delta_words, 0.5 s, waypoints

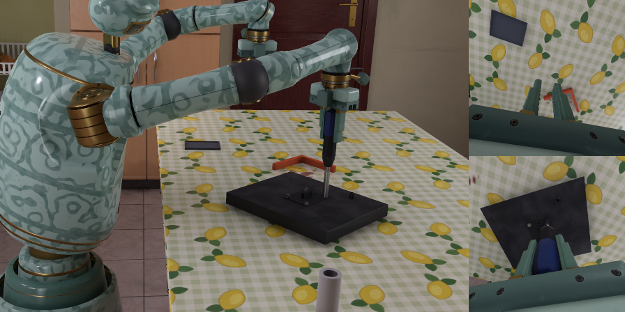R 248 422 1486, 1 100 0, 68 -1 -73, 31. L 80 386 1949, 0 100 0, 98 0 18, 20. Base. Camera 617, 1 31 95, 100 -4 0

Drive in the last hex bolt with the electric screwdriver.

R left 1 tipaway 0 close 9 L right 0 tipaway 0 B500500500
